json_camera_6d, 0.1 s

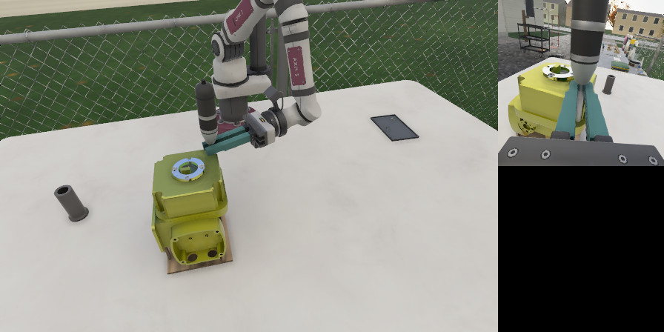R -83 -40 594, -89 37 -25, -44 -61 66, 10. Camera 561, -4 -76 -65
{"arm": {"position": [-0.083, -0.040, 0.594], "rotation": [-0.090, -0.700, -0.709, -0.441, -0.610, 0.658], "gripper": 0.010}}

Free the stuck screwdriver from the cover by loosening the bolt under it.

{"arm": {"position": [-0.083, -0.041, 0.594], "rotation": [-0.091, -0.700, -0.709, -0.438, -0.611, 0.659], "gripper": 0.000}}
